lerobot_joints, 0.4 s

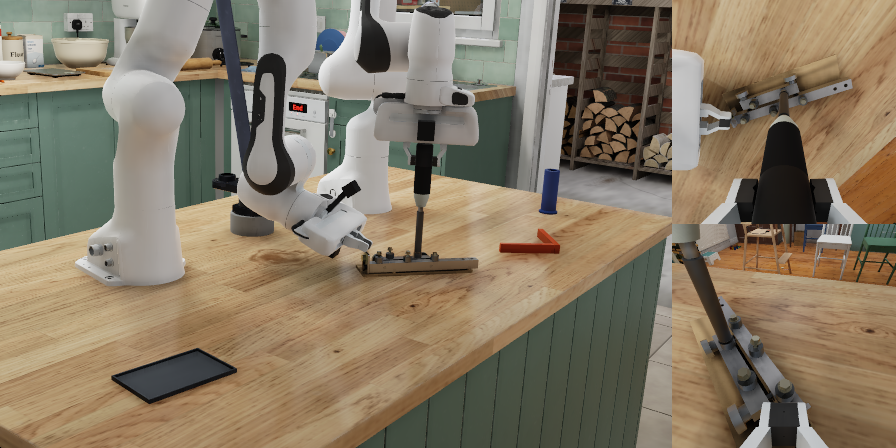R joints 65 23 -4 156 -134 69 1, 359 -65 818, 91 25 -33, 27 -96 -1, 0. L joints 44 0 -2 135 0 45 -17, 432 23 988, 0 0 -100, 86 52 0, 33. Camera 1260 -1361 1295, -58 77 -27, 79 61 3
{"right_j1.pos": 65.4, "right_j2.pos": 22.9, "right_j3.pos": -4.3, "right_j4.pos": 156.2, "right_j5.pos": -133.9, "right_j6.pos": 68.6, "right_j7.pos": 0.7, "right_grip.pos": 0, "left_j1.pos": 44.3, "left_j2.pos": 0.4, "left_j3.pos": -2.1, "left_j4.pos": 134.8, "left_j5.pos": 0.2, "left_j6.pos": 44.6, "left_j7.pos": -16.8, "left_grip.pos": 42}

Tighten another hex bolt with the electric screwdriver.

{"right_j1.pos": 65.3, "right_j2.pos": 23.3, "right_j3.pos": -4.3, "right_j4.pos": 156.1, "right_j5.pos": -134.1, "right_j6.pos": 68.4, "right_j7.pos": 0.8, "right_grip.pos": 0, "left_j1.pos": 44.3, "left_j2.pos": 0.8, "left_j3.pos": -2.1, "left_j4.pos": 135.2, "left_j5.pos": 0.2, "left_j6.pos": 43.9, "left_j7.pos": -16.8, "left_grip.pos": 1}
